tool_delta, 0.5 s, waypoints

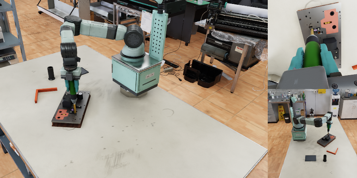R -287 725 1098, 0 100 1, -100 0 3, 35. Camera 933, 3 54 84, 100 -5 0

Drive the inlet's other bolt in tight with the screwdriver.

R499513463500500500491
